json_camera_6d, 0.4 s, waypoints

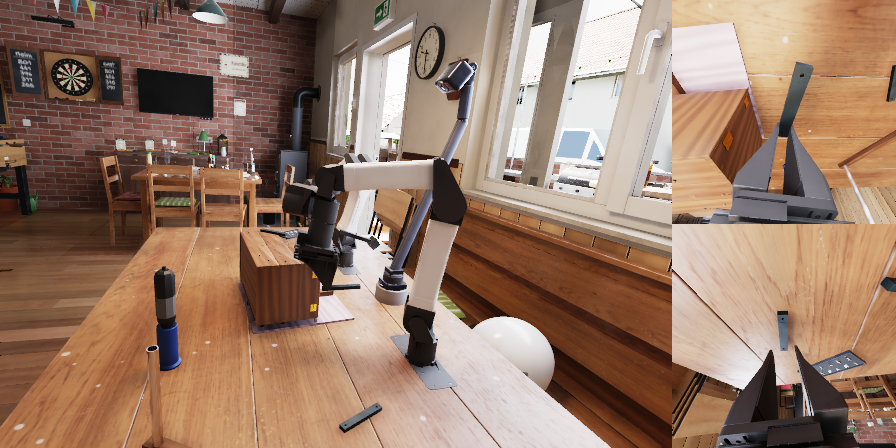R -86 49 1547, -9 76 64, -98 4 -19, 28. L -18 141 821, -21 96 16, 10 19 -98, 13. Camera 483, 7 -97 -24
{"right": {"position": [-0.086, 0.049, 1.547], "rotation": [0.165, 0.649, -0.743, -0.982, 0.036, -0.187], "gripper": 0.028}, "left": {"position": [-0.018, 0.141, 0.821], "rotation": [0.971, 0.192, 0.141, 0.105, 0.188, -0.977], "gripper": 0.013}}

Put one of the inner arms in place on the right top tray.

{"right": {"position": [-0.086, 0.064, 1.552], "rotation": [0.000, 0.681, -0.732, -0.997, -0.058, -0.054], "gripper": 0.028}, "left": {"position": [0.033, 0.127, 0.872], "rotation": [0.927, 0.294, -0.233, -0.294, 0.183, -0.938], "gripper": 0.003}}
